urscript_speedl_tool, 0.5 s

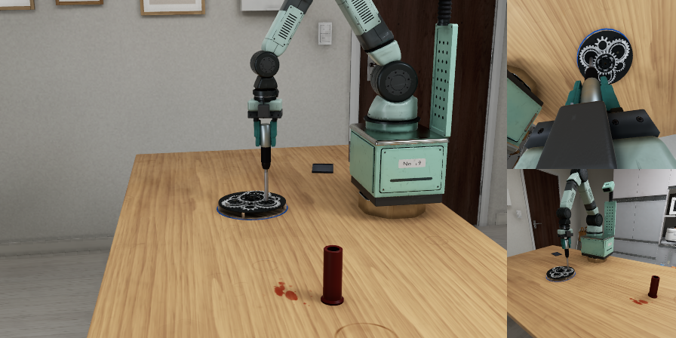R 29 380 1709, 0 100 0, -99 0 14, 34. Camera 594, 0 26 97, 100 2 0

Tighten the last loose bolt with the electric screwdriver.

speedl(in_tool([0.000, 0.000, 0.005, 0.00, 0.00, 0.00]), a=5)
rq_move(255)
